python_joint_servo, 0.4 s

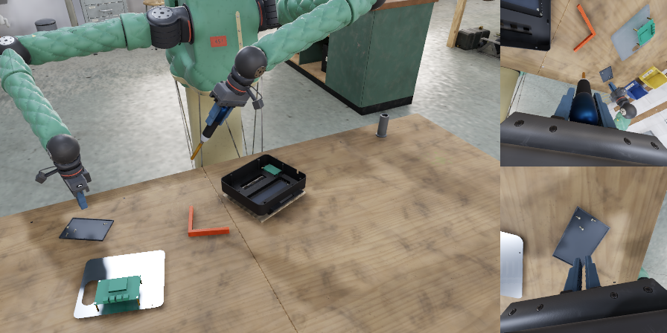R joints 70 91 -88 108 -96 72 93, 570 -678 100, 0 0 -100, -97 -26 0, 8. L joints 109 13 -107 96 -48 52 87, 678 -247 354, -23 -48 -85, 38 -84 37, 34. Torso joints 691. Camera 1693 -548 913, -76 31 -57, 39 92 -2
right.servo_j([1.218, 1.585, -1.541, 1.882, -1.672, 1.254, 1.623])
right.gripper.move(0.008)
left.servo_j([1.906, 0.226, -1.869, 1.674, -0.844, 0.907, 1.517])
left.gripper.move(0.034)
torso.move(0.691)

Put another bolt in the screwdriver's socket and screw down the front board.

right.servo_j([1.196, 1.583, -1.518, 1.867, -1.670, 1.258, 1.113])
right.gripper.move(0.009)
left.servo_j([1.906, 0.227, -1.868, 1.674, -0.842, 0.908, 1.516])
left.gripper.move(0.000)
